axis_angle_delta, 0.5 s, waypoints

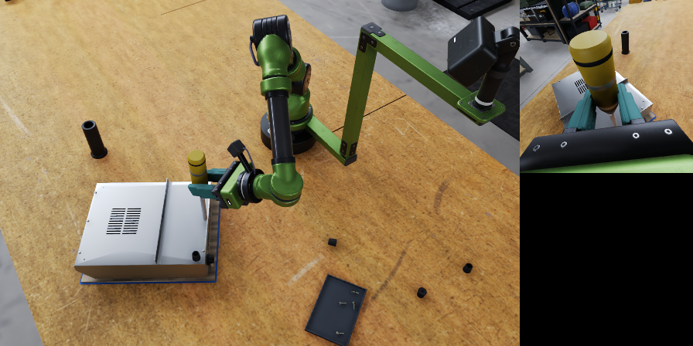R 379 182 209, 46 -79 -40, -87 -50 -1, 36. Camera 634 804 997, -36 -55 -75, -83 56 -1

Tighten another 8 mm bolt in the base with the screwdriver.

position: -0.1 0.1 -0.4; rotation: -0.17 0.98 -0.11 0.2; gripper: 0.0
